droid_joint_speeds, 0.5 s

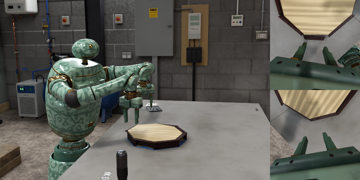R joints 100 39 -69 84 134 -136 4, 605 -249 910, 0 -1 -100, 100 0 0, 50. L joints 115 17 -89 91 135 -118 55, 539 47 914, 3 4 -100, -85 -52 -5, 54. Torso joints 179. Base. Camera 1374 -1616 1373, -47 86 -19, 88 47 -2

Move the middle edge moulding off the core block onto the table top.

[0.04, 0.60, -0.03, 0.90, 0.31, 0.04, 0.33, 0.55, -0.11, -0.13, 0.09, 0.11, -0.15, -0.25, -0.77, 0.51, 0.004, 0.000, 0.000, 0.000]
